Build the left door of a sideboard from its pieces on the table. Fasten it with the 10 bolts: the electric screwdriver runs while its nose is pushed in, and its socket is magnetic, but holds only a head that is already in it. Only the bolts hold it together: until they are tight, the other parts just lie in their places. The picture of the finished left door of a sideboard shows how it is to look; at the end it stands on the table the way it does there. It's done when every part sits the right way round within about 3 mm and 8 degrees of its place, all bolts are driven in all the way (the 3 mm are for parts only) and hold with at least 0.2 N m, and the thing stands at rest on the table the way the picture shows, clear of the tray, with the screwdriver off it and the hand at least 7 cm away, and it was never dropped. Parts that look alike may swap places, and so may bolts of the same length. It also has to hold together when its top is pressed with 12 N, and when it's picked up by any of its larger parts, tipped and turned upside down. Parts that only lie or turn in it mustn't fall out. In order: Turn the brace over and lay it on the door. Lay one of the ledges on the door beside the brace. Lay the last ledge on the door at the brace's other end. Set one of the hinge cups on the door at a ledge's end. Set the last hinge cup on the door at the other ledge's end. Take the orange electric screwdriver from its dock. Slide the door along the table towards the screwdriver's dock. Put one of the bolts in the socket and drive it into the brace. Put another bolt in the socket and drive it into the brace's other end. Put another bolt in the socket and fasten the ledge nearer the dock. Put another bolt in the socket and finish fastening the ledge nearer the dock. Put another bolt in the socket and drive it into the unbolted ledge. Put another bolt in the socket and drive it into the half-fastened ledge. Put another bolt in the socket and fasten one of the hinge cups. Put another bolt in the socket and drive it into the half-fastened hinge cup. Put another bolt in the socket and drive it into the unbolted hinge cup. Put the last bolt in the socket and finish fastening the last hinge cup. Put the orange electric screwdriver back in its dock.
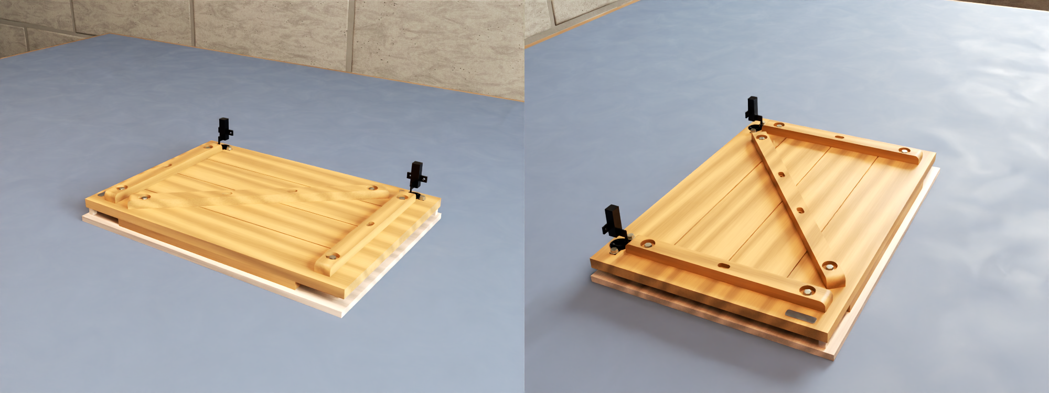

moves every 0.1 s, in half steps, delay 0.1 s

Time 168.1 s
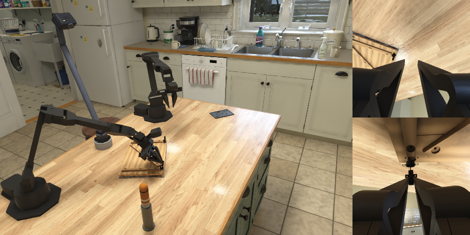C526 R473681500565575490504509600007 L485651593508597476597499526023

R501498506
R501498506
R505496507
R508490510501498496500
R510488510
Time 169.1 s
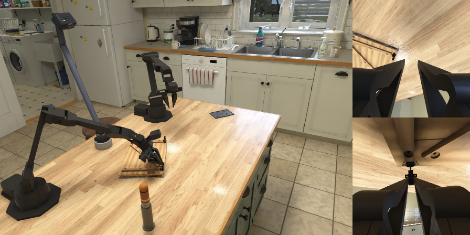C526 R473684501568573491505508600007 L485651593508597476597499526023

R497466504506496471500
R497468505504494470500
R497470504503492474500
R497472504500492478500
R499480504
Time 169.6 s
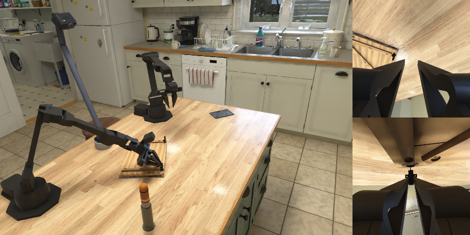C526 R472684500579561494507500600007 L485651593508597476597499526023

R501492506498494491500
R501496506496494497500
hold
hold
hold
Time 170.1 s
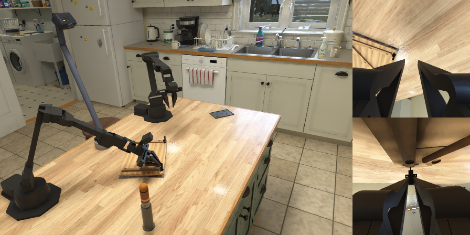C526 R472684501581559495504502600007 L485651593508597476597499526023

R501496504
hold
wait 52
R501494504502500498514 L499490496496500497538
R504490503 L490504490500506500500
R504484501501500496500 L477520483506510501500
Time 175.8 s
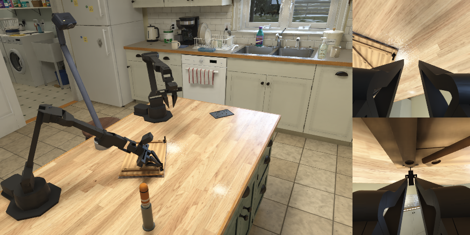C526 R472684501581559496504502600021 L484651593508597476597498525034

L463542472510516502500
R506482501 L448558463512518502500
L437570457514520503500
R502478500 L430576451516522503500
R492456500501500494500 L427578446516524503500
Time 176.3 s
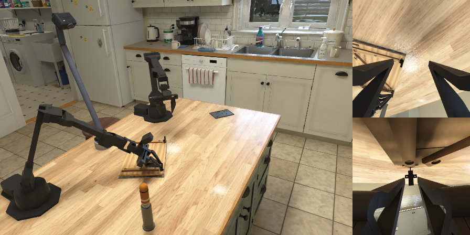C526 R472684501581559496504502600021 L474663586503599484599499513061

R482432496501504494500 L428578442514524501500
R471404482498516489500 L428576441512524500500
R467390463496528489534 L434578444512524500500
R465396430495540493500 L450578453508522500500
R467402401495546497500 L469574463506518499500
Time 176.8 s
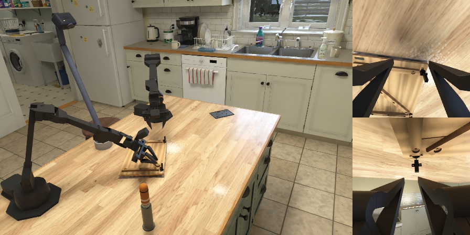C526 R468675497581557487512506599028 L461679578500600496600500498061

R475400385498548502500 L486568481504512499500
R480398376499548504500 L493558496
R483394372503544507500 L498542502500502500500
R481392372507540507500 L497528504500502500500
R481398374510536510500 L498514500
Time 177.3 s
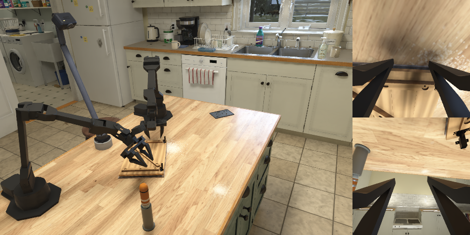C526 R462660471567562459542513590055 L459693576500600500600500491061

R482402376514532511500
R482406380518528514500
R479406383522522513500
R476406385524518511500
R478414387527512510500
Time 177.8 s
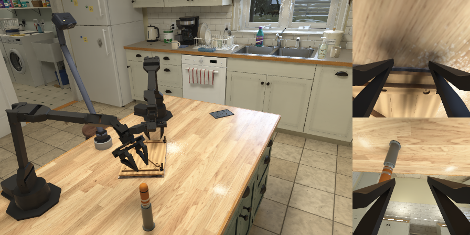C526 R458649449549574455554514583055 L459694576500600500600500491061

R486442389527506510500
R494472397527502510500
R506500420525500509500
R513518446519500506500
R518514473512498500500
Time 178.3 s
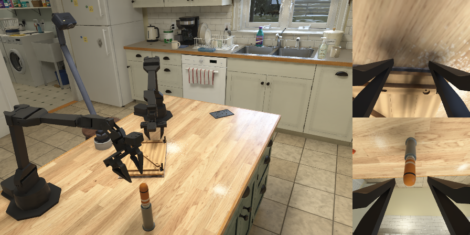C526 R456646427538587468555506583055 L459694576500600500600500491061

R519504488507498495500
R515492495504498493500
R513486497
hold
hold
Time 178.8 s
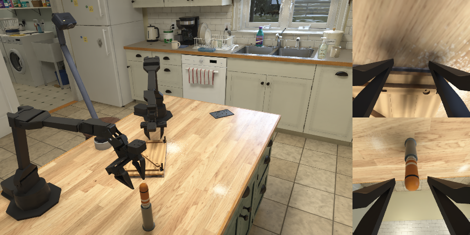C526 R458649426539588472555503584055 L459694576500600500600500491061

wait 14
R507492497499500496500
R507502497501500496500
R509512496
R509518494
R512520492
R512520490
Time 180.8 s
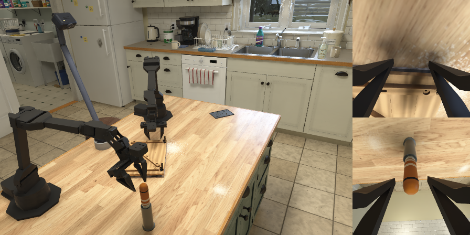C526 R459652425539588472554502584055 L459694576500600500600500491061

R514522491
R515520489
R515512489
R515502489497500495460
R514492491497500495460
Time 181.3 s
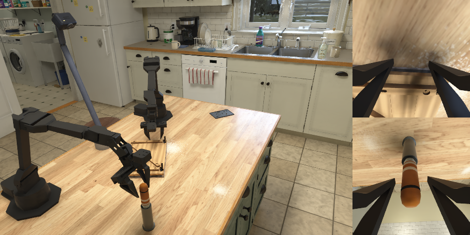C526 R462658424538588473554502584054 L459694576500600500600500491061

R512486492497500493460
R509484494497500493460
R509482494497502493464
hold
hold
R509482496499500494500
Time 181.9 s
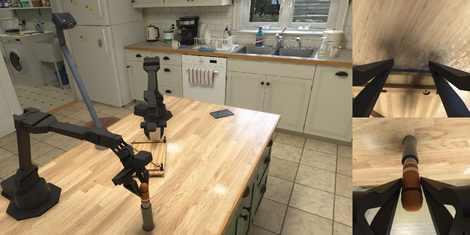C526 R462658424539588472554502584031 L458694576500600500600500491061

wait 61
L498494491
L497490483498500502500
L495490474
L494490468
L490490461494500501500
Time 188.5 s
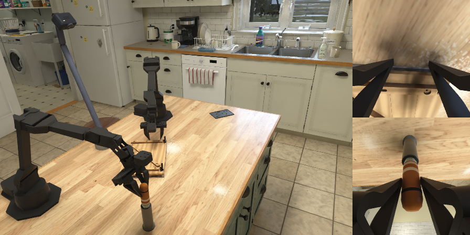C526 R462658424539588472554502584031 L458694575500600501600500491061

L485488454492500500500
L482486447490500500500
L481484441
L481484443
L483484443
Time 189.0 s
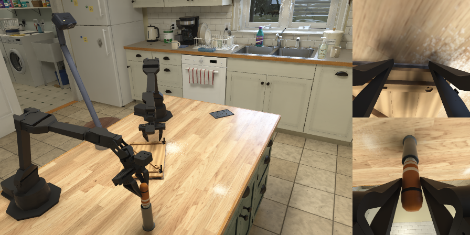C526 R462658424539588472554502584031 L456694568500600499600500491061

L483484443
L483484443
L483484443
L483486443
L483486445
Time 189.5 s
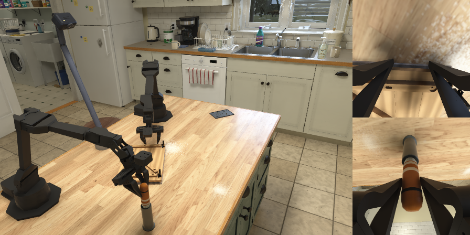C526 R462658424539588472554502584031 L454694561500600500600500490061

L484486446
L483484445
L483484445
L481484443491500502500
L481484441
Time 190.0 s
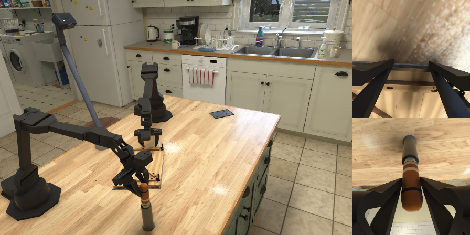C526 R462658424539588472554502584031 L452694553500600499600500491061

L481482441
L479480445
L478480447
L478482447
L480482447
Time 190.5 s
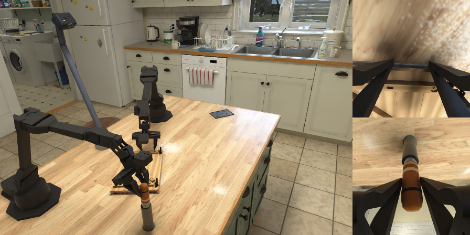C526 R462658424539588472554502584031 L450694545500600499600500491061

L480482447
L482480449
L481480451
L483480456
L484480460
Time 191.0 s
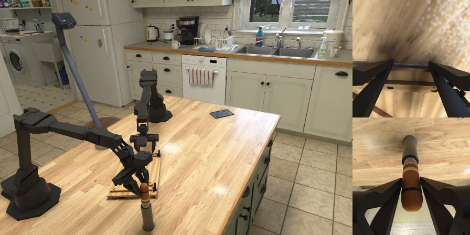C526 R462658424539588472554502584031 L449694539500600499600500492061

L484480466
L487480473
L493474484
L504468499494500501500
L509464506
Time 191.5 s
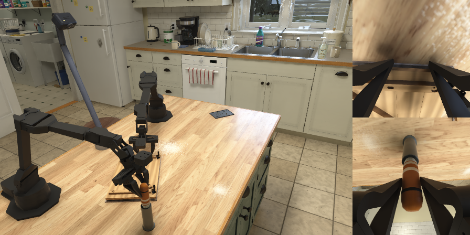C526 R462658424539588472554502584031 L448694536500600499600500491061

L511462508
L508458502
L505460497
L501462494492500500500
hold
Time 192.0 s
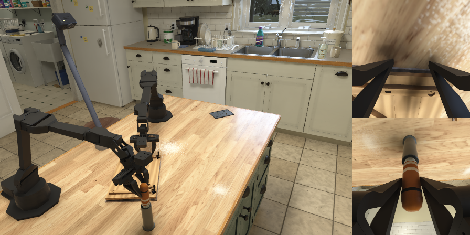C526 R462658424539588472554502584031 L449694539500600500600500492061

hold
hold
hold
hold
hold
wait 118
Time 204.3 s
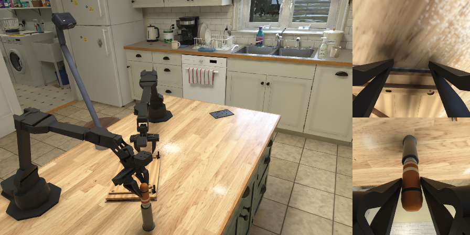C526 R462658424539588472555502584031 L449693539500600500600500492061

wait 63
L500464490
L502444488490500500500
L506422489489500502500
L518406502489498502500
L535402519489496502460
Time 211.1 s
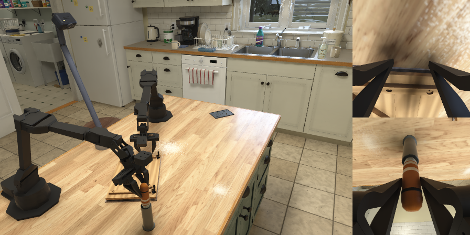C526 R462658424539588472555502584031 L450691539500600501600500491061

L563420543492492500460
L584442566492490498460
L597458577492490498467
L600464582492490498500
L601464584492492498500
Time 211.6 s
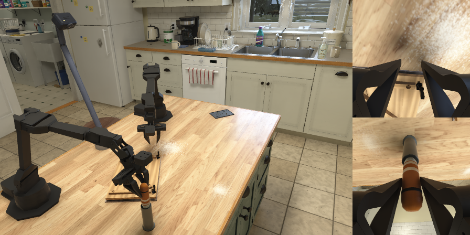C526 R462658424539588472555502584031 L463683551500600500600500496026

L601464586494492499500
L601466584494492499500
L601468584494490499500
L599472583
L597472585495492497500
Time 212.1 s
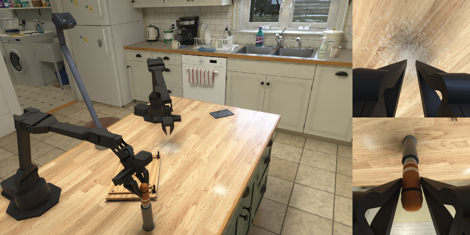C526 R462658424539588472555502584031 L481680567500600500600500501015

L594474589495490497500
L593476592495490497500
L596476591495490497500
L599478587495490497500
L597478587496490497500
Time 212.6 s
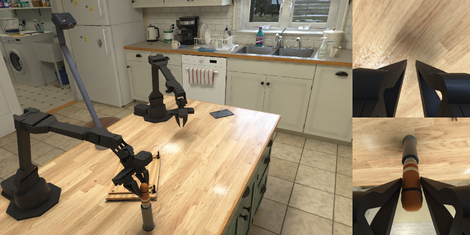C526 R462658424539588472555502584031 L500679586500600500600500506015

L596478589496490497500
L594480591496490497500
L593482592498490498500
L598482591498490498500
L607482587498492498500
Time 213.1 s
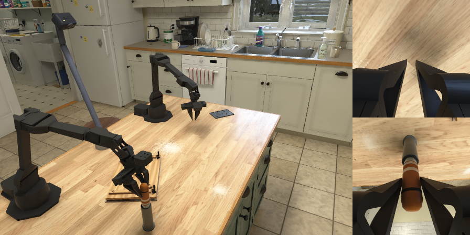C526 R462658424539588472555502584031 L521678606499600501599501513015

L614482582497492495500
L616486583498490498500
L612486582498490498500
L610484582498490498500
L610482584499490496500
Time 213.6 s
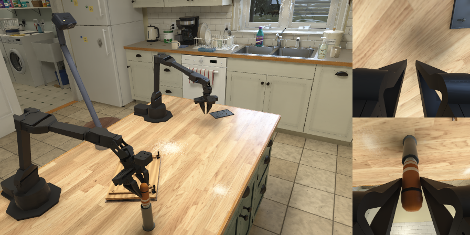C526 R462658424539588472555502584031 L542677624499600501598501518015

L609482587499490496500
L608486591499492496500
L608488593499492496500
L601492586499492496500
L589494575500490498500
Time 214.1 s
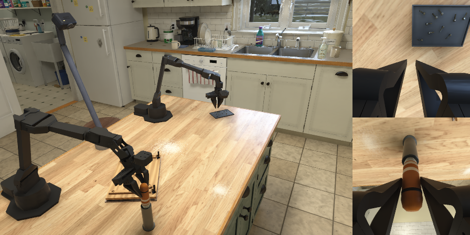C526 R462658424539588472555502584031 L563676643500600500597500523015

L570502557500492498500
L550508543500494498500
L536508526499496496500
L526504511499498494500
hold
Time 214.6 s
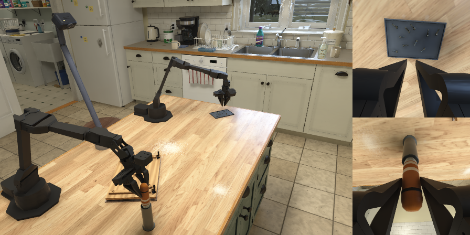C526 R462658424539588472555502584031 L573680653499600501596501529015

hold
L513488498
hold
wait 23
L507486504499508494494
L501486515500524492500
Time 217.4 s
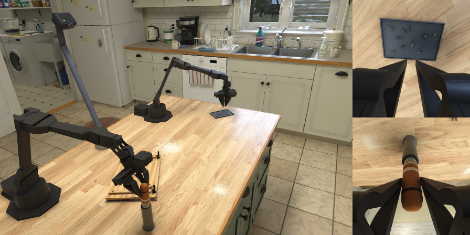C526 R462658424539588472555502584031 L574680653500600500596500529015

L498496522500538492500
L497506526500548488500
L500522520500544490500
L502544513501532496500
L501548504500518502500
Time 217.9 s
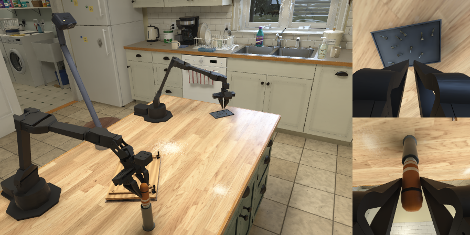C526 R462658424539588472555502584031 L573686657502600500600498500008

L500542502
hold
hold
L504496503500500498500
L504496503
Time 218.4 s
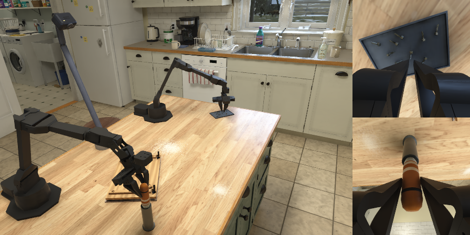C526 R462658424539588472555502584031 L573693657499600500600501495008

hold
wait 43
L505498503
L505504507500502498500
L504508509
L502508513500504498500
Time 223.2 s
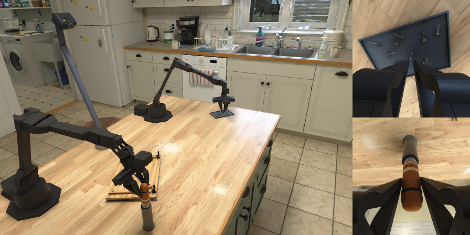C526 R462658423539588472555502584031 L573694657499600501600501494008

L502506511
L503504507
L503504505
L502504502
L502504502
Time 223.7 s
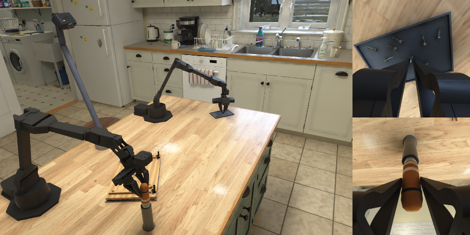C526 R462658423539588472555502584031 L573696658499600501600501493008

L502504502
hold
L502500502500500498497
hold
hold
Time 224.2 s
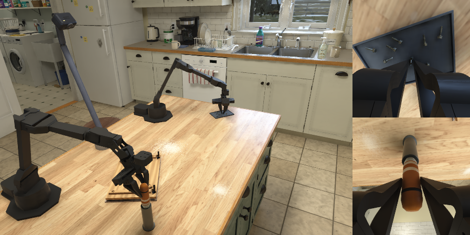C526 R462658423539588472555502584031 L572697658499600501600501493003

hold
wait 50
R506464499498500491500 L506482501500498498500
R502430500496500489500 L511448498497496493500
R500394502497500487500 L498432487493482494500
R500360502 L477428475486460499500
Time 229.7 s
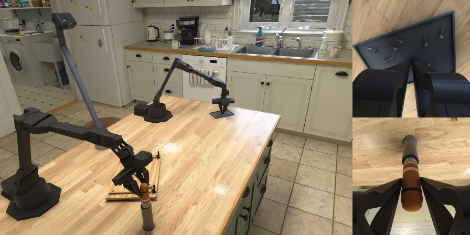C526 R462658423538588472555503584031 L572696658498600500600502494003

R500328502 L451432451481446504500
R496308501497500483500 L422448421479442512500
R490306508495496483500 L409456398480444516500
R484316517495488483500 L405460387482446519500
R481344543495478485500 L404462391485448522500
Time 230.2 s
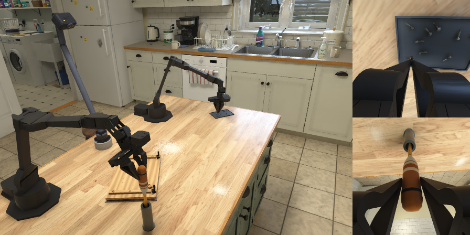C526 R462634424540587472554502584031 L559689646491599487594513532003

R482378578495470483500 L404466401487446524500
R483408613494464480500 L403468405490446527500
R484428638494462478500 L405470405492446529500
R482446647496462481500 L403470403494446531500
R483456643496464481500 L403470403495446534500
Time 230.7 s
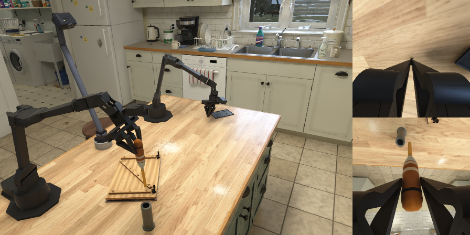C526 R460620441550584480535502594031 L539687626478594475569533565003

R482460637496466481500 L401470402499446536500
R483460635496466479500 L401468404503448537500
R483462635496468479500 L401466404504450540500
R480466637499466477500 L401466404506452540500
R482470639499466477500 L401464402510452543500
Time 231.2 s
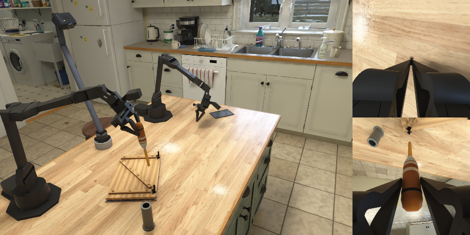C526 R458620470559580491511502599031 L520684607463587466526544586003

R483472642499466477500 L401460402512454543500
R483470642500466478500 L399466404515456546500
R480466639501464476500 L394478407521456549500
R483474635500464478500 L394486407524458552500
R493492635500464482500 L397486406526460552500
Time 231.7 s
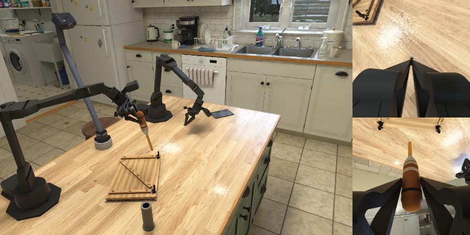C526 R456622496566575504489503599031 L502680589450577462485536592003

R496506638499464484500 L401480404528462553500
R498520638499464485500 L405470403530462551500
R498514640501464484500 L409468406531464549500
R498498642502464480500 L411470415533468548500
R498488638506466479500 L423464429527474540500
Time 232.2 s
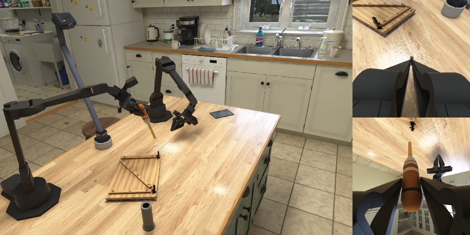C526 R454626524569570521465506594031 L481678571434564461450500586003

R498482630509466477500 L439452449517482528500
R496488607508470481500 L460448465505490515500
R496500579507474485500 L480456478
R496502550506480489500 L491460484
R498498528506486491500 L496464489
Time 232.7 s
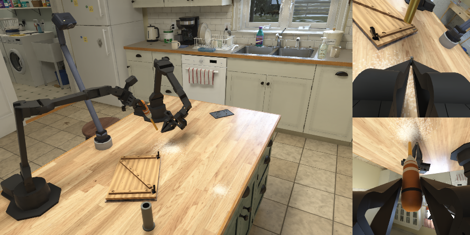C526 R452631549568563539444509583031 L469674562426556462442476577003

R499496514506492493500 L496466489
R498490510
R498484508503496495500
R501482506
R501478506503496495500
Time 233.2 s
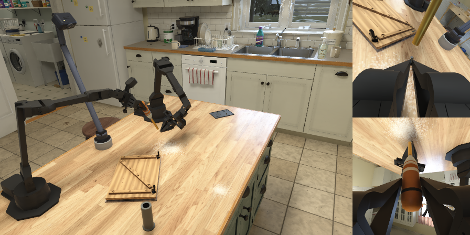C526 R452633551567561542441509580031 L468673562426556462442476577003

R501468504506498493500
R502462502
hold
hold
hold
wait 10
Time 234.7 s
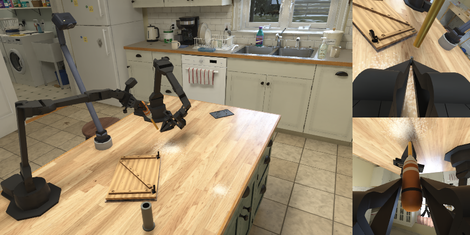C526 R452634552566561543440510579031 L468673562426556462442476578003

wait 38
L500474492
L496470489
L493466486
L491462486
L491460484
L495460485
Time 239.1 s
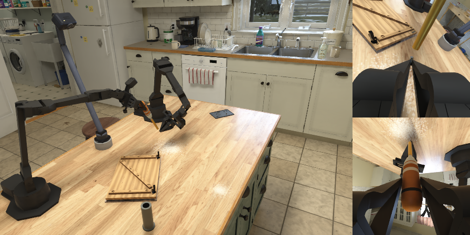C526 R452634552566561543440510579031 L467672561426556462442475577003

L497460485
L499460485
L499462485
L499464485
hold
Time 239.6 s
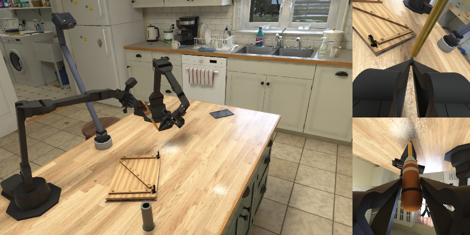C526 R452634552566561543440510579031 L466670560426556462442475577003

L498468489
L498466489
hold
L498464489
hold
R502464498 L496464489
R503464496
